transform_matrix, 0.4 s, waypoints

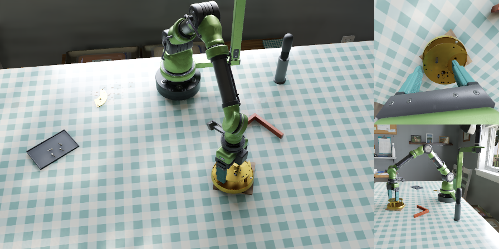R 456 113 831, 0 0 -100, -70 71 0, 74. Camera 1229 -98 1974, -64 7 -76, 11 99 0
matrix: -0.714 -0.700 -0.001 0.456 -0.700 0.714 -0.001 0.113 0.002 0.000 -1.000 0.831; gripper: 0.074

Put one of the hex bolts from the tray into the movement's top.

matrix: -0.714 -0.700 -0.001 0.455 -0.700 0.714 -0.001 0.113 0.001 0.000 -1.000 0.860
